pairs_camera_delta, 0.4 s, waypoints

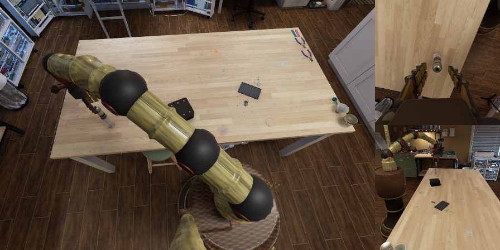R -483 -102 865, -2 43 90, 39 83 -39, 62. Base. Camera 986, 1 -42 -91

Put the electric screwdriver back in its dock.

position x=+0 y=-17 z=-36 rotation rx=-0.2 ry=+0.2 rz=-0.1
